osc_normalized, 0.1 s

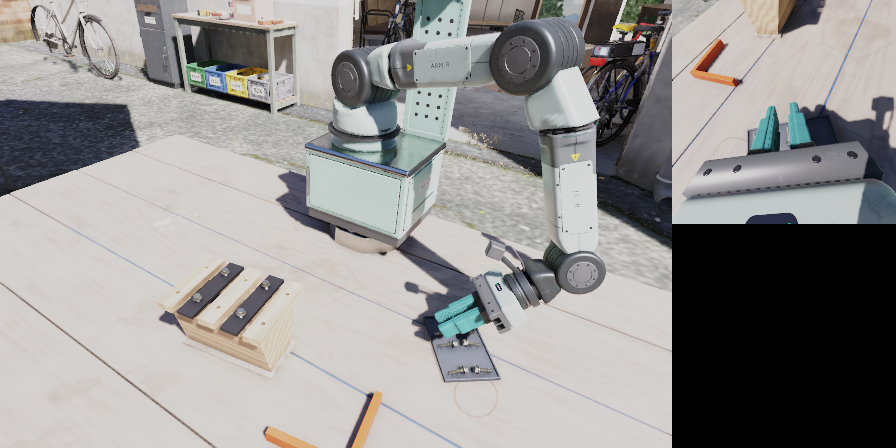R 258 296 60, 47 -68 -57, -82 -57 0, 18. Camera 817 419 596, -71 -45 -53, -55 84 2

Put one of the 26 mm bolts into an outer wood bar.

[-0.027, 0.036, -0.037, -0.023, -0.015, 0.018, 0.63]
